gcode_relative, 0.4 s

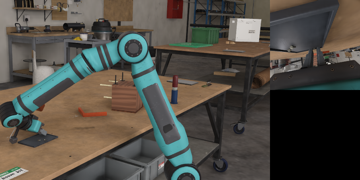R 636 260 20, 8 -82 -57, 100 9 0, 12. Base. Camera -501 1337 555, 51 -83 -21, -85 -53 3

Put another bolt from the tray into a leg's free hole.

G91 G1 X0.3 Y0.0 Z-0.6
